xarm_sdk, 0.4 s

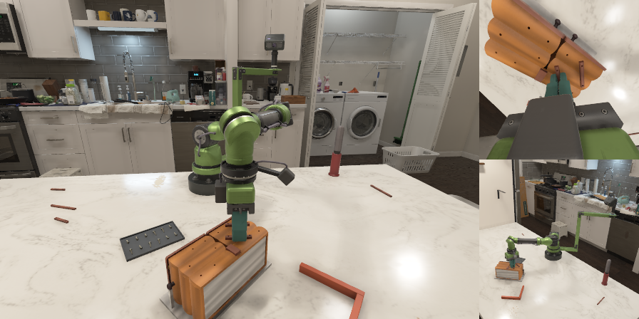R 385 -287 119, 0 0 -100, -67 74 0, 6. Camera 634 -599 417, -59 74 -33, 78 62 0
arm.set_servo_cartesian([384.5, -286.8, 118.8, -179.9, 0.0, -137.9])
arm.set_gripper_position(57)

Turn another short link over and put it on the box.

arm.set_servo_cartesian([384.4, -286.3, 121.5, -180.0, 0.0, -138.0])
arm.set_gripper_position(192)
